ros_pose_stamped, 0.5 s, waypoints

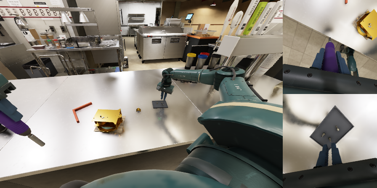R 469 -503 50, 0 0 -100, 91 41 0, 10. L 449 171 310, -1 0 -100, -18 -98 0, 30. Base. Head -34 38. Camera 101 -48 526, 65 -44 -62, -56 -83 0
right_pose: {position: {x: 0.4688, y: -0.5027, z: 0.0497}, orientation: {x: -0.543, y: -0.840, z: -0.002, w: 0.001}}
right_gripper: {position: 0.0104}
left_pose: {position: {x: 0.4488, y: 0.1712, z: 0.3099}, orientation: {x: -0.996, y: 0.088, z: 0.004, w: 0.002}}
left_gripper: {position: 0.0297}
base: {forward: 0.0000, left: 0.0000, turn_left: 0.000}
head: {pan: -0.594, tilt: 0.663}

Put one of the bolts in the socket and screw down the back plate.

right_pose: {position: {x: 0.4692, y: -0.5026, z: 0.0441}, orientation: {x: -0.542, y: -0.840, z: -0.002, w: 0.001}}
left_pose: {position: {x: 0.4487, y: 0.1711, z: 0.3109}, orientation: {x: -0.996, y: 0.088, z: 0.005, w: 0.002}}
left_gripper: {position: 0.0147}
base: {forward: -0.0001, left: 0.0000, turn_left: 0.000}
head: {pan: -0.591, tilt: 0.663}
